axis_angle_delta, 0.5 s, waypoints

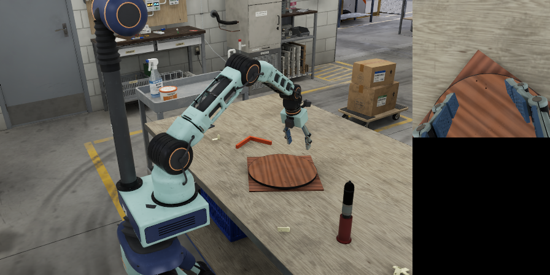R 702 225 876, 31 15 -94, 38 -92 -2, 80. Base. Camera -315 -1018 1635, 38 83 -41, 90 -44 -6

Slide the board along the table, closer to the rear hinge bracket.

position: 4.2 4.8 -3.3; rotation: 0.04 -0.78 0.62 5.3
